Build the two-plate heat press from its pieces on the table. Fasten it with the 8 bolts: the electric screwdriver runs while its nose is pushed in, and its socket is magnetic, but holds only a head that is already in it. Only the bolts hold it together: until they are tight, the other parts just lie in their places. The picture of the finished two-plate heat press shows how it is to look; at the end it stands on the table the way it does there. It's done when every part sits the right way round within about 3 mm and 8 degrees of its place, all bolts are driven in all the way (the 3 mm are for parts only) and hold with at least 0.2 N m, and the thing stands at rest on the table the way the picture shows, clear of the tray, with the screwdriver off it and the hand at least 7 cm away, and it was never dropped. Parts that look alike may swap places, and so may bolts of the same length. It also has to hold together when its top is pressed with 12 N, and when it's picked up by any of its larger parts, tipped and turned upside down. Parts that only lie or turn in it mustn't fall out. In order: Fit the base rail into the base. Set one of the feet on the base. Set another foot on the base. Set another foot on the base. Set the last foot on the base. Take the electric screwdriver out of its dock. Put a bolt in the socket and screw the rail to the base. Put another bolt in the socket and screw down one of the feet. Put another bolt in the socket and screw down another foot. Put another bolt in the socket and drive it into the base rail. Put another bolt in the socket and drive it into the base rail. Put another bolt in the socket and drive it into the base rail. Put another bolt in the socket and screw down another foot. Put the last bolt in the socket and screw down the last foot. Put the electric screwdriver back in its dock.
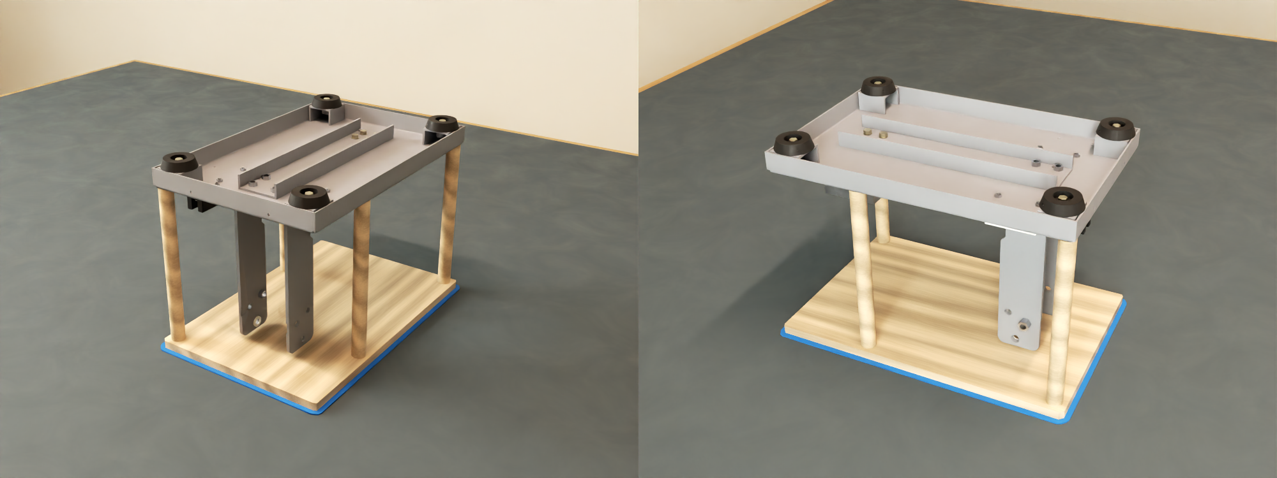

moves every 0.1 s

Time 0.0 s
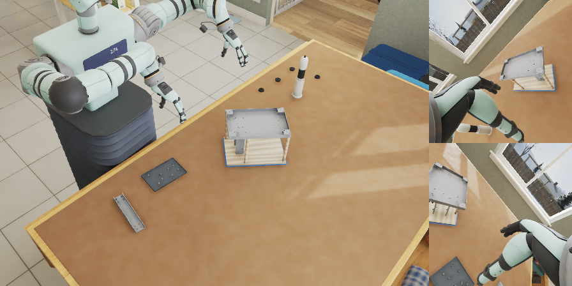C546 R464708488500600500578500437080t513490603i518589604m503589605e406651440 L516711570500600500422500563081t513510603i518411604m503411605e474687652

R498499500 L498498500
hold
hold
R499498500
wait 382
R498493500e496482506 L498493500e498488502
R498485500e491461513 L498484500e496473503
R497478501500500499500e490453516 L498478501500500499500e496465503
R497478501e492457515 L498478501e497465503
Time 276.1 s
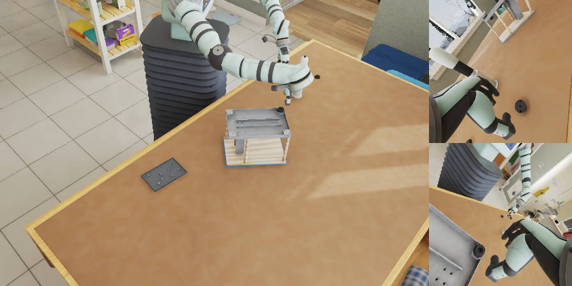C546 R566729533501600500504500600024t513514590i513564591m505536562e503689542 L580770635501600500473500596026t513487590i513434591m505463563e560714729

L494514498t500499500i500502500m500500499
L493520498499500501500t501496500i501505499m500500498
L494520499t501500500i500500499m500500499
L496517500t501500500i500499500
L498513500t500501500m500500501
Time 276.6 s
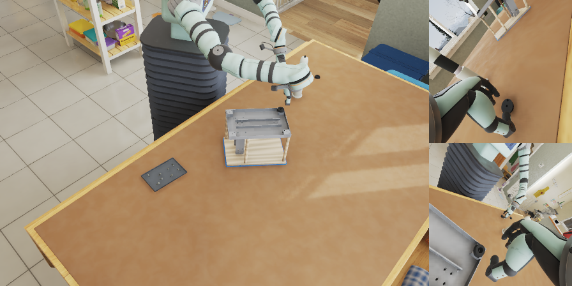C546 R566729532501600500504500600024t513514590i513564591m505536562e503689542 L577780634499600499473500596023t514486590i513436591m505463561e557719727

L499509500
L499507501
L499505501
hold
L499500502
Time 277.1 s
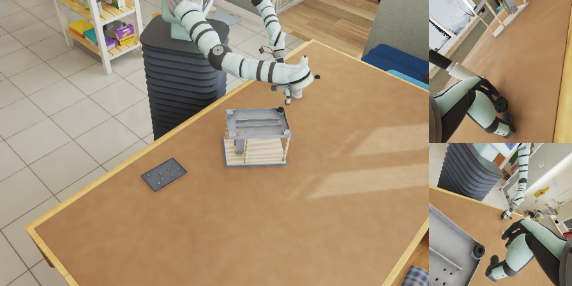C546 R566729533501600500504500600024t513514590i513564591m505536562e503689542 L577784634499600499473501596024t514486590i513435591m505463562e555721726

hold
hold
Li500500501
hold
hold
hold
hold
hold
Lt500501501
Lt499501501
Li500500502
hold
Li500499501
hold
hold
Lt500501500
hold
hold
hold
hold
hold
hold
Lt501500500
hold
hold
hold
hold
hold
hold
Li499499501
hold
hold
hold
hold
hold
hold
hold
hold
Lt499500500
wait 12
Li499498501
hold
hold
L500501501501500499500t501500500
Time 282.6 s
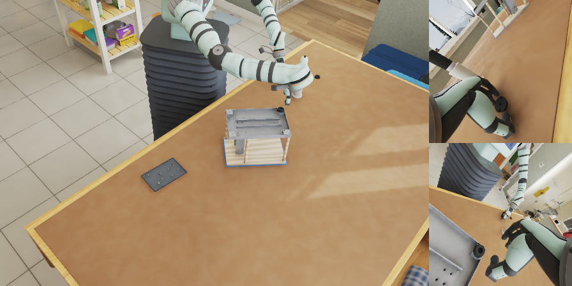C546 R566729533501600500504500600024t513514590i513564591m505536562e503689542 L577784634500600499473501596024t513486590i513435591m505463562e555721726

L500501501502500499500t501499500i500501501
Lt501495500i500505501
hold
L500501502
Li500505500
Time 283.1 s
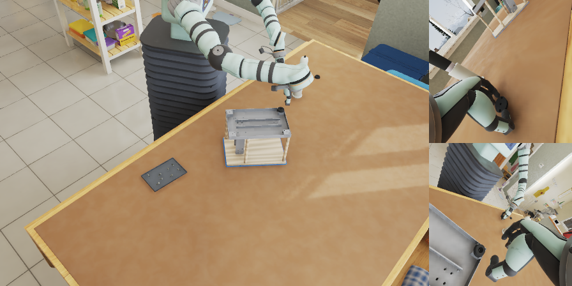C546 R566729532501600500504500600024t513514590i513564591m505536562e503689542 L577784633500600500473500596018t514482590i514439591m505463562e555721725

Li501505500
Lt500498500
Lt500497500i500504501
Lt500500501i500500501
Lt500499500i500502500m500500499
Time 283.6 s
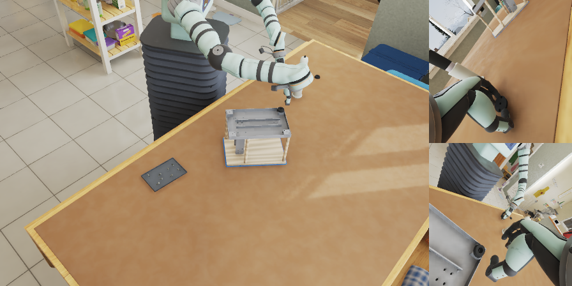C546 R566729532501600500504500600024t513514590i513564591m505536562e503689542 L577784634500600500473500596015t514480591i514442591m505463562e556721725

Lt501497499i501504499m500500497
Lt501496498i501505498
Lm500500497
Lt501494499i501506499m500500497
Lt500495499
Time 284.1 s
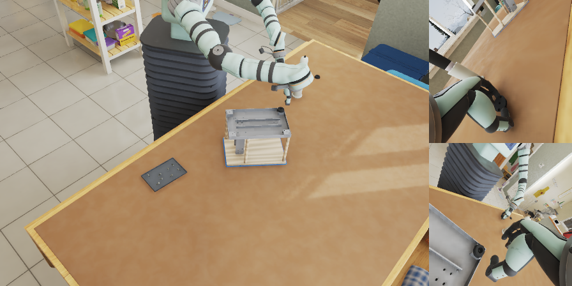C546 R566729533501600500504500600024t513514590i513564591m505536562e503689542 L577784634500600501473500596013t514479590i515444590m505463558e555721725

L499499501i500505500m500500497
L499497501t500497499i500504499
L499494501i500503499m500500498
R499498502 L500491501t500498499m500500498
L500490501i501503499
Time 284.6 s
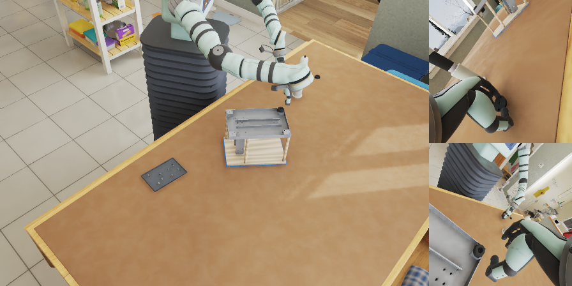C546 R566729533501600500504500600024t513514590i513564591m505536562e503689542 L577783634500600501473500596013t514478590i514443591m505463555e556720726

L499489501t500499500
L499489501m500500501
hold
L499497501i500503499m500500502
Lt500499499
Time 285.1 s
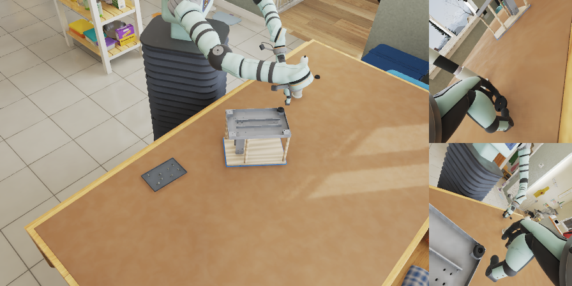C546 R566729533501600500504500600024t513514590i513564591m505536562e503689542 L577779634500600501473499596013t514479591i515443591m505463555e557719727

hold
Lm500500501
hold
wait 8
Lt499500500
hold
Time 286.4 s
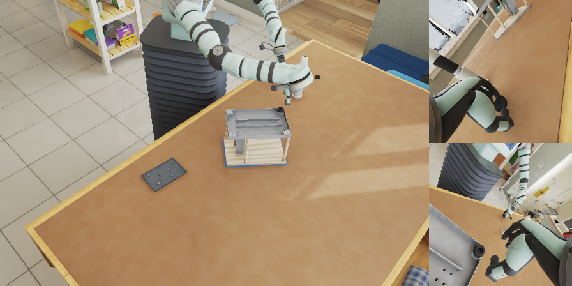C546 R566729533501600500504500600024t513514590i513564591m505536562e503689542 L577779634500600501473499596013t514479590i514443591m505463557e557719727

hold
hold
Lt500499499
hold
hold
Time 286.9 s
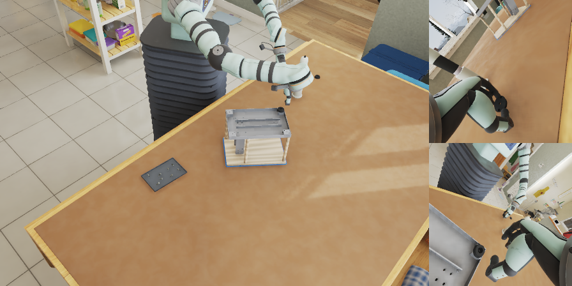C546 R566729533501600500504500600024t513514590i513564591m505536562e503689542 L577779634500600501473499596014t514479590i514443591m505463557e557719727

hold
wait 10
Lt500499500
hold
hold
hold
